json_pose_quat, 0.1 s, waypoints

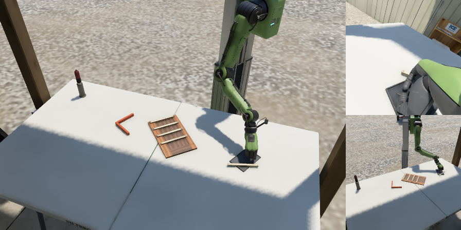R 442 -420 11, 12 10 -99, 66 -75 1, 1, tips 17 35 106, 18 59 107, 6 43 75, -10 40 66. Base. Camera 994 -1402 1197, -60 47 -65, 62 78 -1
{"arm": {"position": [0.442, -0.420, 0.011], "rotation": [0.024, -0.934, -0.350, -0.074], "gripper": 0.001, "thumb": [0.017, 0.035, 0.106], "index": [0.018, 0.059, 0.107], "middle": [0.006, 0.043, 0.075], "ring": [-0.010, 0.040, 0.066]}, "base": [0.000, 0.000, 0.000]}

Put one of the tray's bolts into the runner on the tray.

{"arm": {"position": [0.443, -0.418, 0.003], "gripper": 0.002, "thumb": [0.017, 0.034, 0.106]}}
